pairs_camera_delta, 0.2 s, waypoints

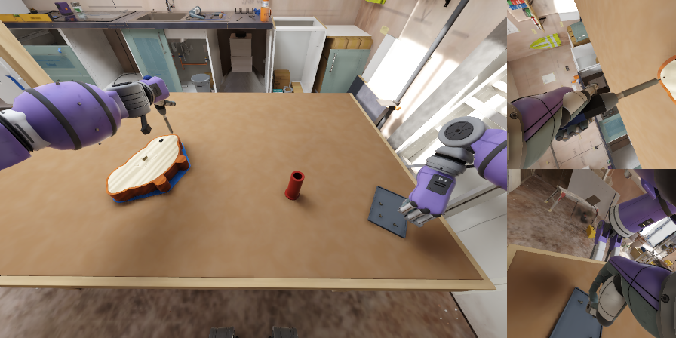R 415 126 462, 0 65 76, -57 63 -53, 0, tips 16 41 106, 19 50 108, 7 43 71, -10 41 63. L -363 -258 598, -72 -24 65, -65 56 -51, 0, tips 63 -97 79, 21 -34 80, 5 -30 68, -11 -29 61. Base. Head 0 50. Camera 1253, 0 -64 -77

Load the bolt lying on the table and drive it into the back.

R: position x=+0 y=+0 z=+0 thumb thumb_x=+1 thumb_y=+1 thumb_z=+0 index index_x=+0 index_y=-1 index_z=-1 middle middle_x=+0 middle_y=+0 middle_z=+0 ring ring_x=+0 ring_y=+0 ring_z=-1 | L: position x=+1 y=+3 z=+4 rotation rx=-0.2 ry=+0.2 rz=-0.1 grip=+1 thumb thumb_x=+1 thumb_y=+1 thumb_z=+1 index index_x=+0 index_y=-1 index_z=-6 middle middle_x=+0 middle_y=-3 middle_z=-5 ring ring_x=+0 ring_y=-2 ring_z=-3 | base forward=+0 left=+0 turn_left=+0.0
